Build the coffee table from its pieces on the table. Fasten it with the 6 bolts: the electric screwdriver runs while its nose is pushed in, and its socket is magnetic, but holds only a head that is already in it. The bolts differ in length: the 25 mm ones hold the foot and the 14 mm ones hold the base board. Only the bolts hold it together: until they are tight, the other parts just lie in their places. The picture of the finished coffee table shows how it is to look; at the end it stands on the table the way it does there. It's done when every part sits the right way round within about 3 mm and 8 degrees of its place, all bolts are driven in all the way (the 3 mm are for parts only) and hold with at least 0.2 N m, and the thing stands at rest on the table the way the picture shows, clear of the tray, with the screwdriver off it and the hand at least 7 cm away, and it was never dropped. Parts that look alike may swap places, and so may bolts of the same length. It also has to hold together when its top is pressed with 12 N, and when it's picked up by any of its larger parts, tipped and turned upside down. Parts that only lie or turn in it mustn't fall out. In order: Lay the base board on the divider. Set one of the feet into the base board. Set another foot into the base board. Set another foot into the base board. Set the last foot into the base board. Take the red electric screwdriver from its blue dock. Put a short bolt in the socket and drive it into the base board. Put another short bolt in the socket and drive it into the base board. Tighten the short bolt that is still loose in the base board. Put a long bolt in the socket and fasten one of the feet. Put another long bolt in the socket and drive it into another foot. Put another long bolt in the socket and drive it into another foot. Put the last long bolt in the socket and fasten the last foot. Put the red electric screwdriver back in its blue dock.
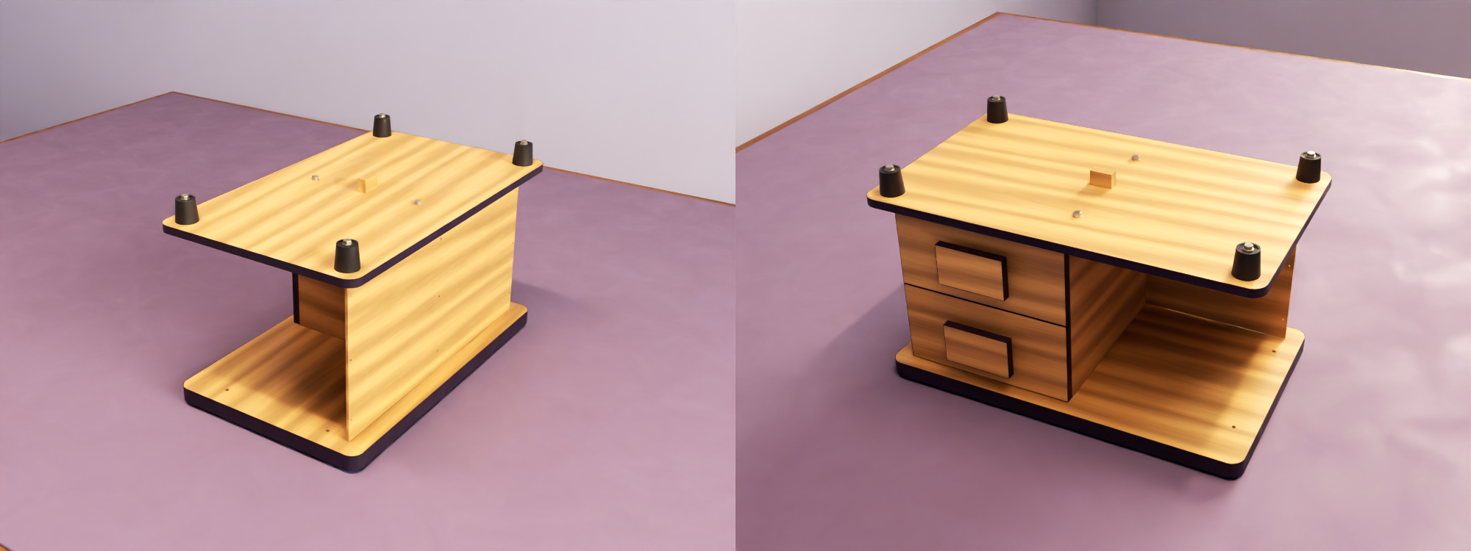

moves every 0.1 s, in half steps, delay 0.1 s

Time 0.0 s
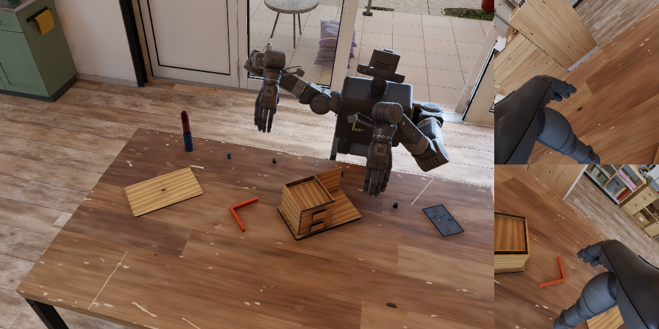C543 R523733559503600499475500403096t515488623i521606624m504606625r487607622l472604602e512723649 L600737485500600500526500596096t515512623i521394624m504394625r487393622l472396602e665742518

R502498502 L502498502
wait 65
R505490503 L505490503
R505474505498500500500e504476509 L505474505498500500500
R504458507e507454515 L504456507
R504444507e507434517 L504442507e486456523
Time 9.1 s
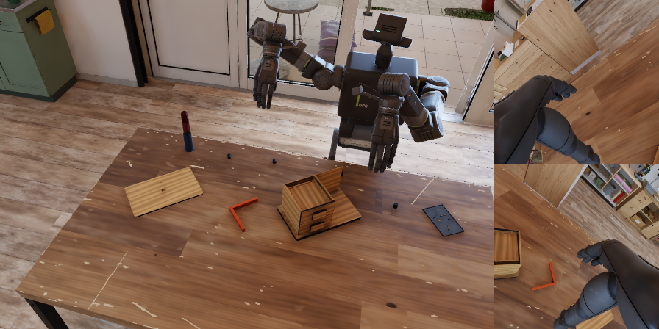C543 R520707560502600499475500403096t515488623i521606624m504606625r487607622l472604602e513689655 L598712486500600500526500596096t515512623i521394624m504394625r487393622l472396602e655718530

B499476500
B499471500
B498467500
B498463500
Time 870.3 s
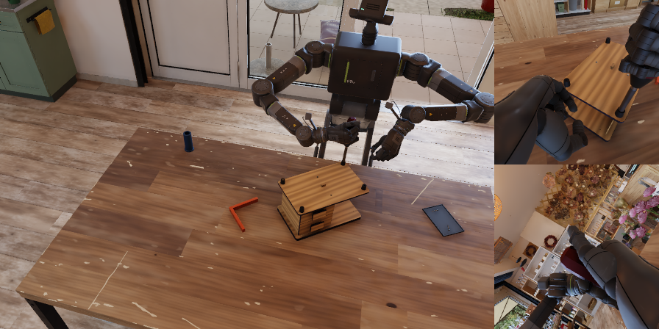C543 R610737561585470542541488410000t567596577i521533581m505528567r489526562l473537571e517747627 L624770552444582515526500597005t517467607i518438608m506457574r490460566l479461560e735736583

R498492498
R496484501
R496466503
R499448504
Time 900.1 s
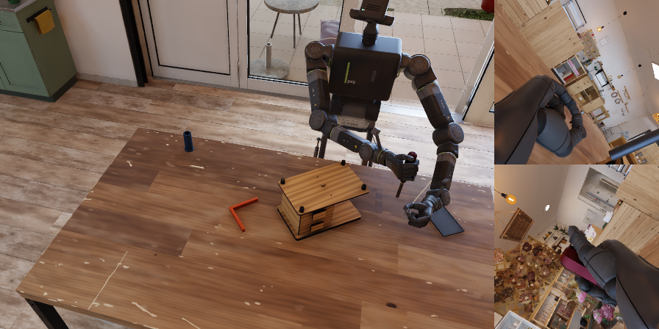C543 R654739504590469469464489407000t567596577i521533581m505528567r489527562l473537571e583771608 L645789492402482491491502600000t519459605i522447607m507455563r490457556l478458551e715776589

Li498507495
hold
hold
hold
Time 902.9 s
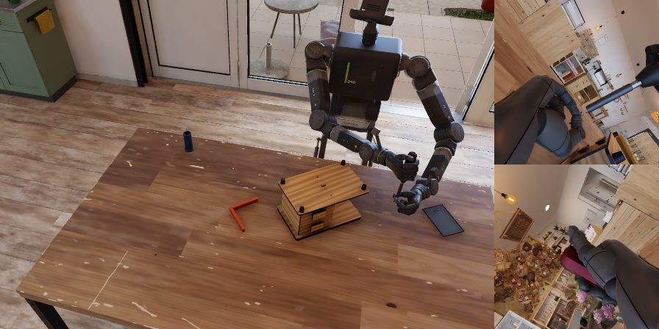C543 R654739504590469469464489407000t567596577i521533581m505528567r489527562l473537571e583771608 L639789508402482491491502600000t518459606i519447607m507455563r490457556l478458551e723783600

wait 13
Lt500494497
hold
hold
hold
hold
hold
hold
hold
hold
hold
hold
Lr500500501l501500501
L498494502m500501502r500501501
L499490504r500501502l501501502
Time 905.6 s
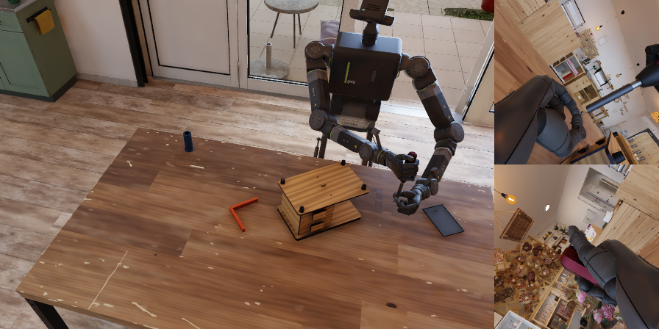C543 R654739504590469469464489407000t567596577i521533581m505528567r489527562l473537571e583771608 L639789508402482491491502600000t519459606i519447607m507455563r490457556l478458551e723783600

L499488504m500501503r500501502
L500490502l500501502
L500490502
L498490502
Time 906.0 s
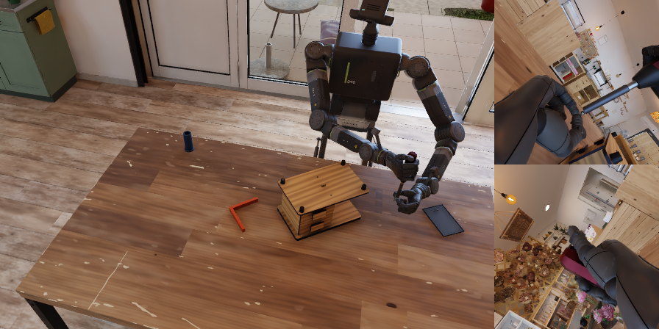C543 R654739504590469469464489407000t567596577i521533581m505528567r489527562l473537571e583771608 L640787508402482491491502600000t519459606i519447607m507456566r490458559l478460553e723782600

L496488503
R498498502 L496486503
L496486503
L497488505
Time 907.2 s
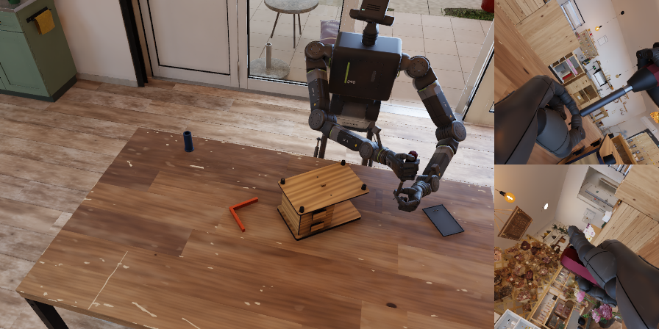C543 R654738504590471469464489407000t567596577i521533581m505528567r489526562l473537571e582770608 L639784508402482491491502600000t518459606i519447607m507456566r490458559l478460553e724782600

L496490503
hold
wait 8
L498494502
L500500502
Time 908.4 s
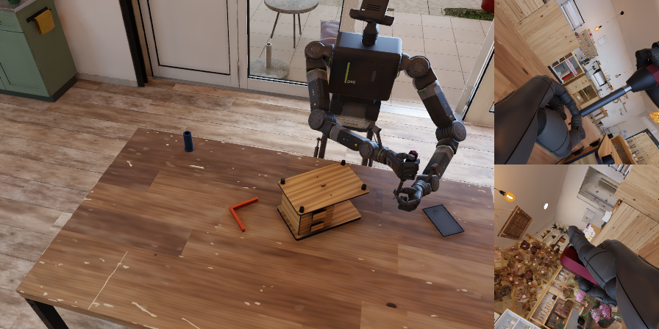C543 R654738504591471469464489407000t567596577i521533581m505528567r489526562l473537571e582770608 L639784508402482491491502600000t518459606i519447607m507456566r490458559l478460553e724782600

L503506504
L503510504
L503510504
L501510504
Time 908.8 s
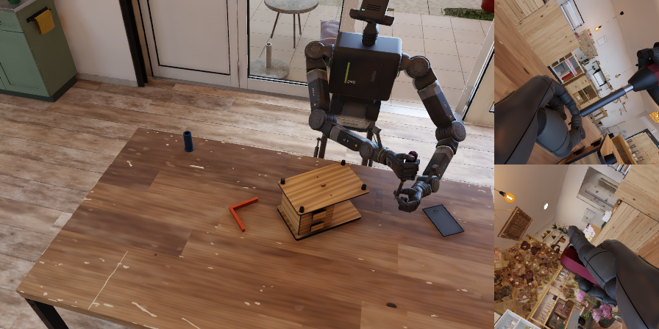C543 R654738504590471469464490407000t567596577i521533581m505528567r489526562l473537571e583771608 L639786508402481492491502600000t518459606i519447607m507456566r490458559l478460553e724782600

L499508504
L499506504t501493496
hold
L500498502
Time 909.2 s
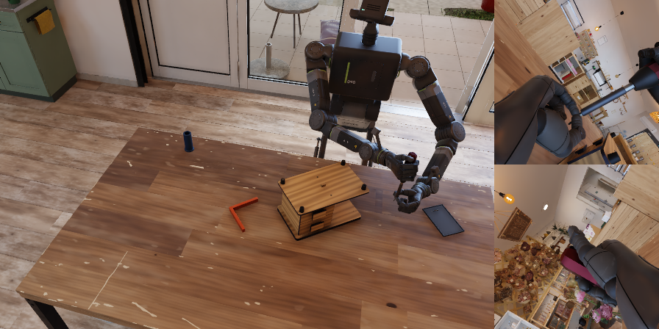C543 R654739504590470469464489407000t566596577i521533581m505528567r489526562l473537571e583771608 L640787508402482491491502600000t518459606i519447607m507456566r490458559l478460553e724783600

L500494502
L498490502
L496490503
L496488503
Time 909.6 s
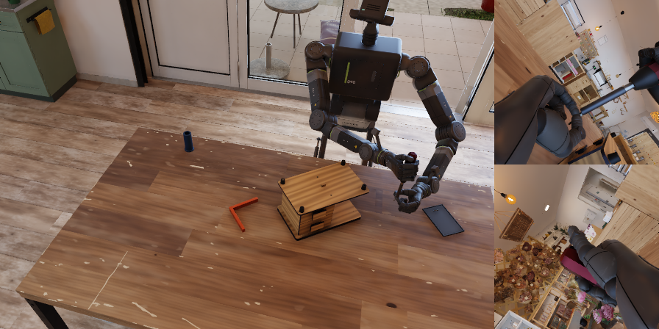C543 R654738504590469469464489407000t566596577i521533581m505528567r489526562l473537571e583771608 L640786508402482491491502600000t518459606i519447607m507456566r490458559l478460553e724782600

L496488503t501493496
L496486501
L496486501
L496486503
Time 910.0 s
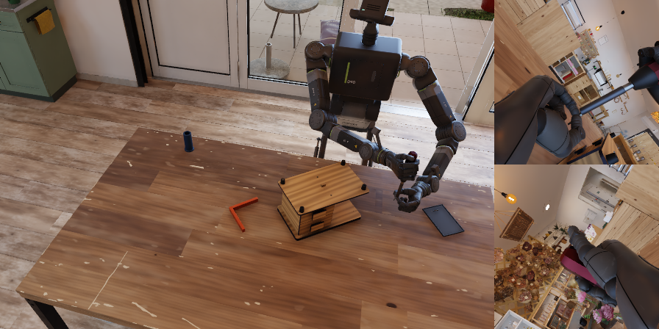C543 R654738504590470469465488407000t567596577i521533581m505528567r489526562l473537571e583770608 L639785508402482491491502600000t518459606i519447607m507456566r490458559l478460553e724782600

L496486503
L496486503
Lt502493496
L498490502i502508494
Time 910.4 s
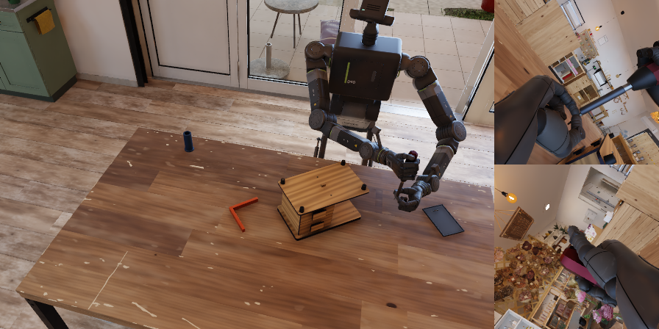C543 R654738504591470469465488407000t567596577i521533581m505528567r489526562l473537571e583770608 L639784508402482491491502600000t517459605i519447607m507456566r490458559l478460553e724782600

Lt502493496
L498490502i502509493
Lt502492496
Rl500500496
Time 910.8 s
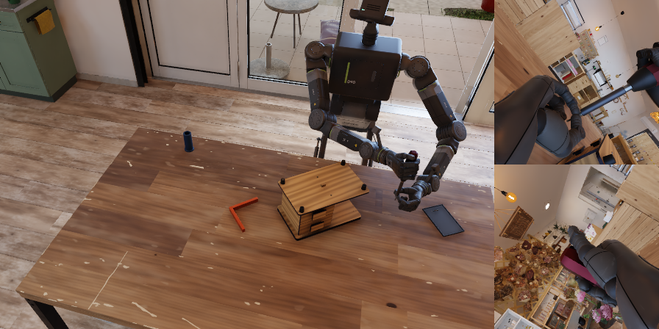C543 R654737504591471469465488407000t567596577i521533581m505528567r489526562l473537571e582770608 L639784508402482491491502600000t517459605i519446607m507456566r490458559l478460553e725782600

Li502510493l501499499
Lt503494498i502509494
Lt503495498i502508494l501500500
hold
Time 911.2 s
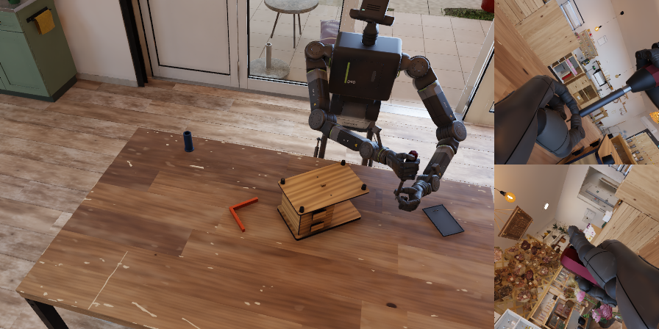C543 R654738504591471469465489407000t566596577i521533581m505528567r489526562l473536571e583770608 L639784508402482491491502600000t518458605i520446607m507456566r490458559l479459553e725782600

Lt501494497i500509493
hold
Lt500496499i498508494
L499494504t501498499i497504497
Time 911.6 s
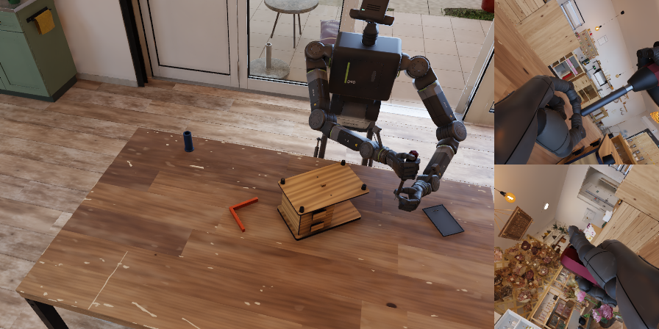C543 R654737504590471469464490407000t566597577i521533581m505528567r489526562l473536571e583770608 L639784508402482491491502600000t519458605i524447607m507456566r490458559l479459553e725782600

L499496504t501500500i499501500
L498498502t501501500i502499500
L498498502t500501500i502499500
L496498503t500502500i501498500
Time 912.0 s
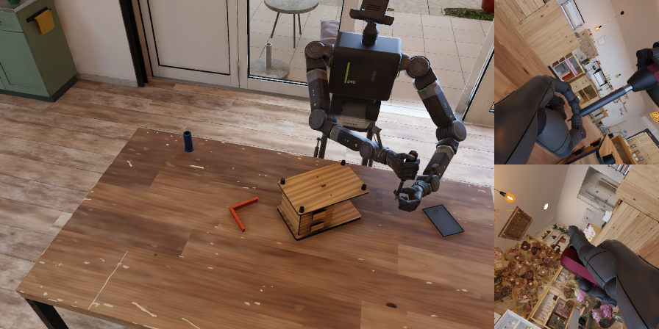C543 R654738504590470469464489407000t566596577i521533581m505528567r489526562l473536571e583770608 L639785508402482491491502600000t519459605i523446607m507456566r490458559l479459553e724782600

Lt500503500i501497500
L505498503t500507502i499494500m500500503r500501503l500501502
L518500507t501507502i496495499m500500506r500502503
L534500507t501507501i495495499r500502504
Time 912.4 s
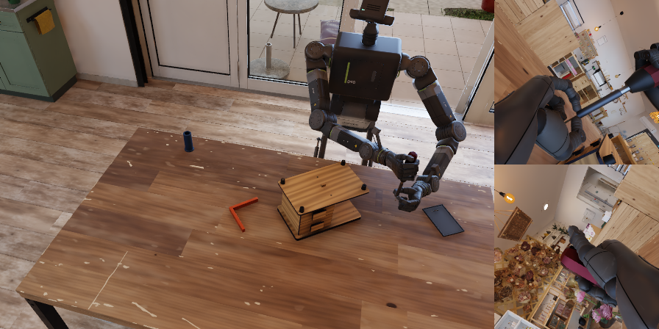C543 R654739503590470468464490407000t566596577i521533581m505528567r489526562l473536571e583771608 L640784508402482492491503600001t518465606i523440608m507456568r490459560l479460554e725781600

L546502507t500502500i496499500m499500505r500501503l500500502
L544500506t499499500
L525500505r500500502l500500502
Lr500500502l500500502
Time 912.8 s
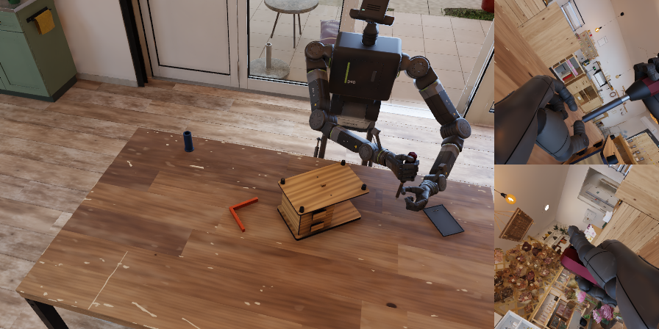C543 R654739504590469469464489407000t566596577i521533581m505528567r489526562l473536571e583771608 L648785509402482491491502600006t518468607i518437608m506456574r490460564l478460557e730779602

hold
Ll500500502
hold
hold
hold
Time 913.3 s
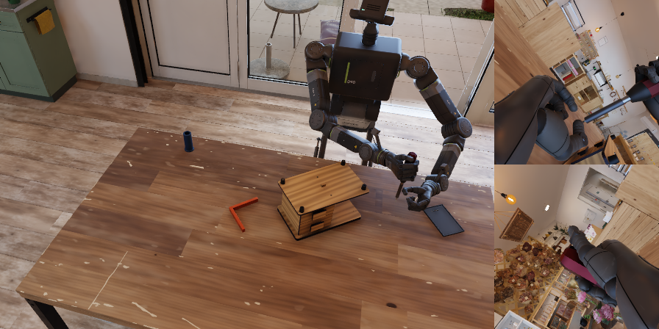C543 R654739504590469469464489407000t566596577i521533581m505528567r489526562l473536571e583771608 L649785509402482491491502600005t517467607i518438608m506456574r490460566l478461559e730779602

hold
hold
hold
hold
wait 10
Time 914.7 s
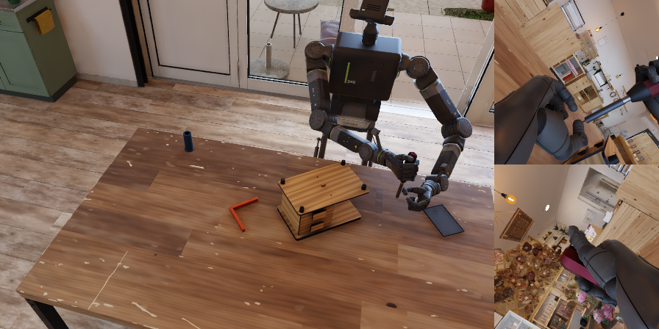C543 R654739504590469469464489407000t566596577i521533581m505528567r489526562l473536571e583771608 L649785509402482491491502600005t517467607i518438608m506456574r490460566l478461559e730779602

hold
hold
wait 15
R495488505500498502500 L499494506501498496500
R487478507500496502500 L498488513502498489500
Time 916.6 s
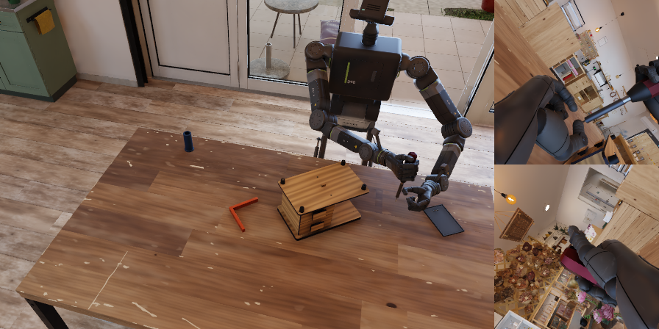C543 R654739504590469469464489407000t566596577i521533581m505528567r489526562l473536571e583771608 L649785509402482491491502600005t517467607i518438608m506456574r490460566l478461559e731779603

R476458511500492500500 L498482523502496479500
R465440517500488500500 L498476533502496471500
R449424522500484502500 L500472539503496465500
R438418527500480502500 L498472541505494462500
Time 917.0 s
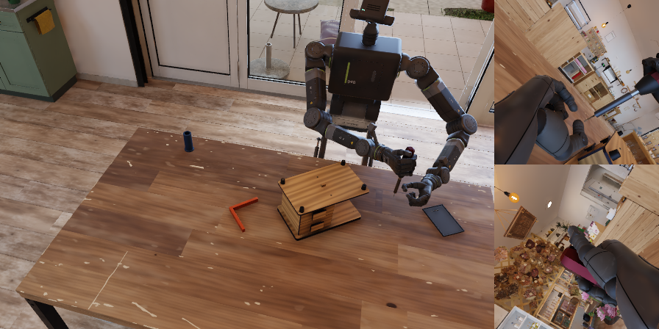C543 R649730506592469475471489405000t566596577i521533581m505528567r489526562l473536571e569764605 L649782514401499488488502599005t517467607i518438608m506456574r490460566l478461559e740772605

R427422531500476502500 L496474540505494464500
R420430536498472502500 L493474538505494464500
R416460541498468502500 L493474536505496464500
R420500547500464502500 L493474534507496464500
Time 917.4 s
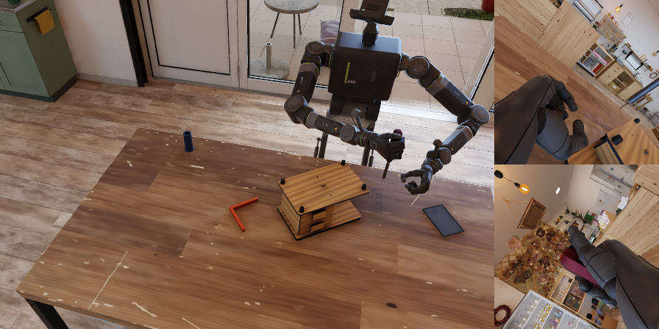C543 R634715513595469491487489401000t566596577i521533581m505528567r489526562l473536571e545744605 L648778521405525484484502599005t517467607i518438608m506456574r490460566l478461559e747761605

R445534543500468502500 L493474534507494464500
R480552533500478502500 L492474532507494464500e508446480
R504552520498488502500 L490476531507496466500
R504542509 L491476528507496466500
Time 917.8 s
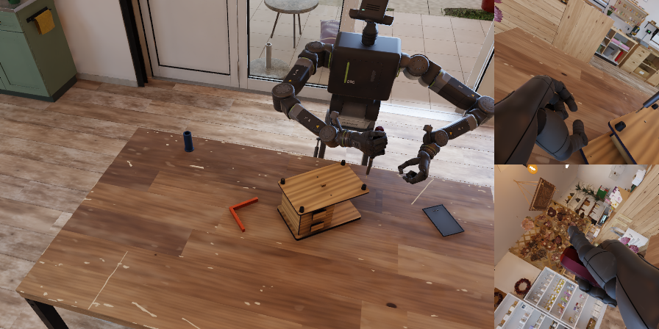C543 R625723521595470509506490401000t566596577i521533581m505528567r489526562l473536571e539741607 L647774527415549482480502598005t517467607i518438608m506456574r490460566l478461559e749750601

R499522504 L485478527509496465500
R497506505 L480478524509494464500
L473482516509494464500
L465486507509496465500
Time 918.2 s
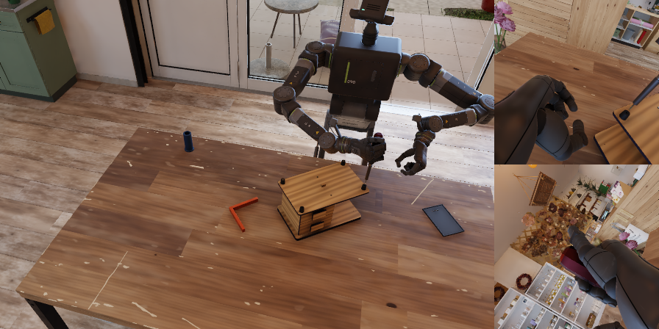C543 R626728522595470510507489401000t566596577i521533581m505528567r489526562l473536571e539743608 L645771532431570482476501597005t517467607i518438608m506456574r490460566l478461559e743748593

L465490497509496472500
L469494490505498483500
L482498489502498491500
L491498498
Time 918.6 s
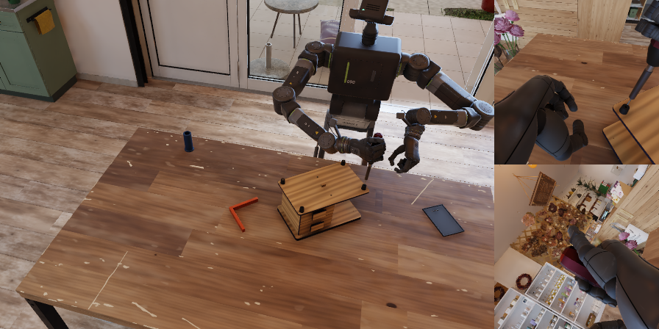C543 R626728522595470510507489401000t566596577i521533581m505528567r489526562l473536571e539743608 L638770530444582485474500597005t517467607i518438608m506456574r490460566l478461559e733748584

hold
hold
hold
hold
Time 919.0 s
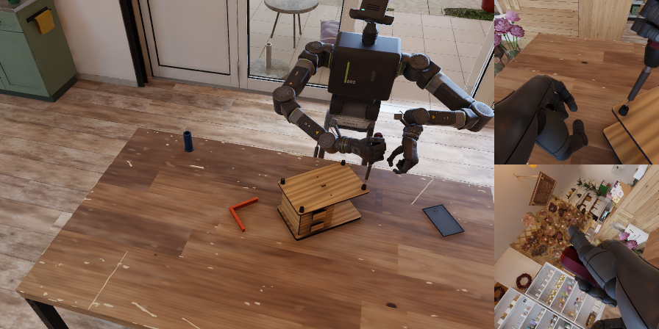C543 R626728522595470510507489401000t566596577i521533581m505528567r489526562l473536571e539743608 L638770530444582485474500597005t517467607i518438608m506456574r490460566l478461559e733748584

hold
hold
hold
hold
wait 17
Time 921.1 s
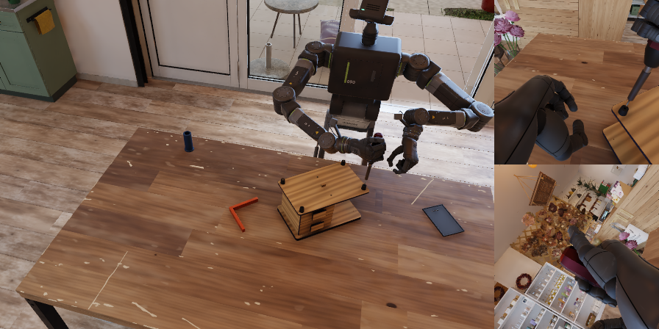C543 R626728522595470510507489401000t566596577i521533581m505528567r489526562l473536571e539743608 L638770530444582485474500597005t517467607i518438608m506456574r490460566l478461559e733748584

hold
hold
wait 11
R499498504
R499502504
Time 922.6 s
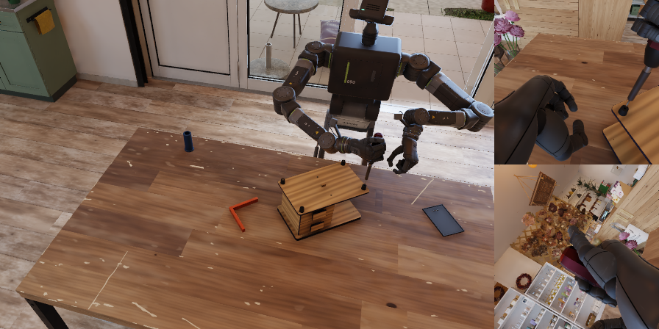C543 R626728522595470510507489401000t566596577i521533581m505528567r489526562l473536571e539743608 L638770530444582485474500597005t517467607i518438608m506456574r490460566l478461559e733748584

R501506504
R501506504
R499504504
R498502502
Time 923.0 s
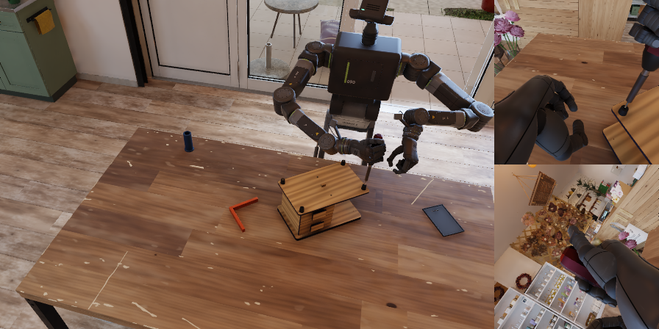C543 R626730522595470510507489401000t566596577i521533581m505528567r489526562l473536571e539745608 L638770530444582485474500597005t517467607i518438608m506456574r490460566l478461559e733748584

R498502502
R499504504
R500504502
R502504498
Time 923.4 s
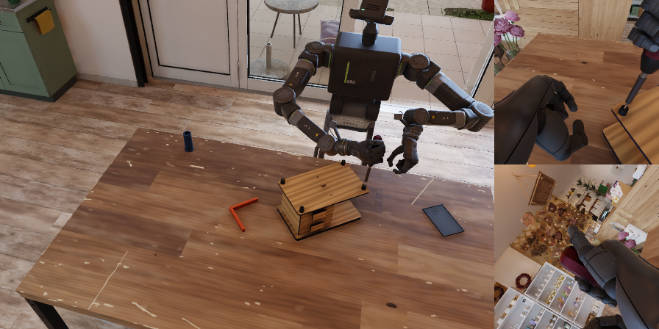C543 R626731522595470510507489401000t566596577i521533581m505528567r489526562l473536571e540745608 L638770530444582485474500597005t517467607i518438608m506456574r490460566l478461559e733748584

R504504497
R502506498
R500506500
R500506502
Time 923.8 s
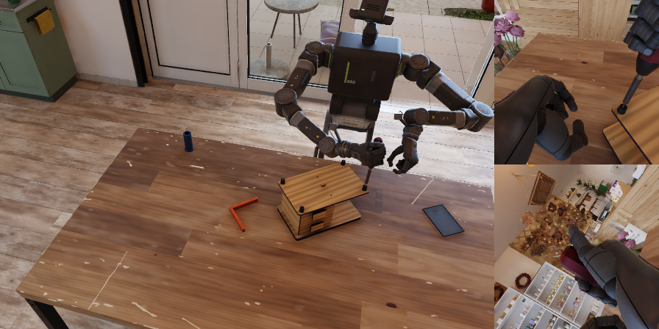C543 R627733521595470510507489401000t566596577i521533581m505528567r489526562l473536571e541746607 L638770530444582485474500597005t517467607i518438608m506456574r490460566l478461559e733748584

R498504502
R498504502
R499504504
R501504504
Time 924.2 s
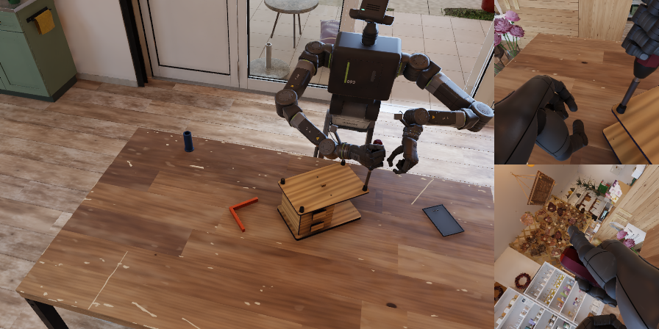C543 R627735521595470510507489401000t566596577i521533581m505528567r489526562l473536571e542747607 L638770531444582485474500597005t517467607i518438608m506456574r490460566l478461559e733748584

R498496502
hold
hold
hold
